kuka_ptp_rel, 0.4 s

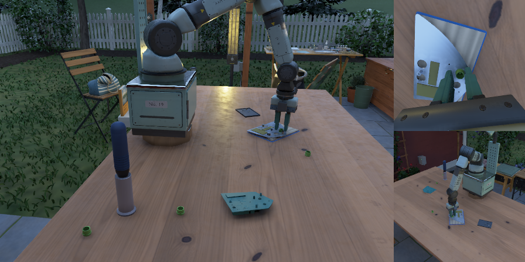R joints -25 57 -14 106 35 21 93, 447 85 793, 0 1 -100, 95 -32 -1, 25. Camera 261 -1102 1241, -12 92 -38, 99 13 0

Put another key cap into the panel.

PTP_REL {A1 4.20, A2 -3.13, A3 -0.39, A4 -0.18, A5 -4.57, A6 2.84, A7 -7.22}
GRIP(34.9)
